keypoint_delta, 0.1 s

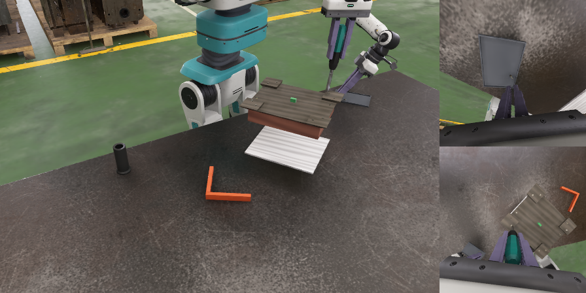R 354 473 1118, -4 100 -2, -99 -4 -12, 27. L 500 758 1410, -50 86 5, -11 -1 -99, 8. Base. Camera 802, 0 59 81, 100 0 0

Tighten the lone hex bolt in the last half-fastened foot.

R499500500472499506530501496 L500500500500500496501500505 B500500500
